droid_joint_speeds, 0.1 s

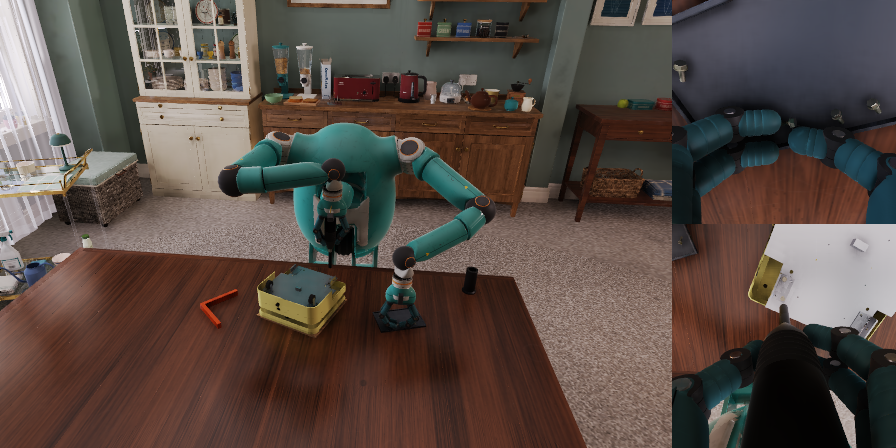R joints 92 36 -64 116 -86 99 4, 330 -16 235, -1 -3 -100, 9 -100 3, 22, tips 0 -20 146, 12 21 146, -12 17 147. L joints 63 57 -74 103 63 -69 -30, 451 206 4, 14 -2 -99, 8 100 -1, 5, tips 0 12 129, 12 -10 130, -12 -10 131. Torso joints 479. Base. Camera 1551 108 922, -89 -8 -46, -9 100 1

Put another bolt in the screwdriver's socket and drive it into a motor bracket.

[0.00, 0.00, 0.00, 0.00, 0.00, 0.00, 0.00, 0.95, 0.000, 0.000, 0.000, 0.000, 0.000, 0.000, 0.000, 0.000, 0.000, 0.00, 0.00, 0.00, -0.01, 0.00, 0.00, 0.00, 0.98, 0.000, -0.027, -0.003, 0.000, 0.026, -0.002, 0.000, 0.018, -0.003, 0.000, 0.000, 0.000, 0.00]
